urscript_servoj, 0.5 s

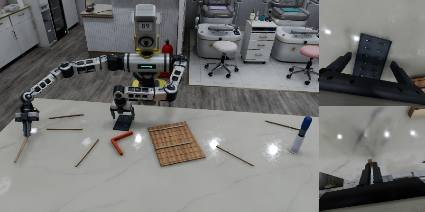R joints 83 77 -100 47 -45 46 -56, 508 -651 44, 67 8 -74, -13 99 -1, 9. L joints 78 -12 -83 75 -94 98 -99, 336 -137 39, -18 2 -98, 10 99 0, 110. Torso joints 281. Base. Camera 1526 90 940, -82 -1 -57, -1 100 0
servoj([1.4469, 1.3422, -1.7374, 0.8236, -0.7833, 0.8089, -0.9742]) # right
rq_move(235) # right
servoj([1.3592, -0.2029, -1.4403, 1.3175, -1.6368, 1.7165, -1.7275]) # left
rq_move(0) # left
set_torso([0.281])
set_base([0.000, 0.000, 0.0000])

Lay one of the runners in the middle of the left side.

servoj([1.5880, 1.4326, -1.7071, 1.1441, -1.0249, 0.8446, -0.9779]) # right
rq_move(255) # right
servoj([1.5159, -0.1577, -1.4629, 1.4485, -1.6774, 1.7280, -1.3048]) # left
rq_move(88) # left
set_torso([0.294])
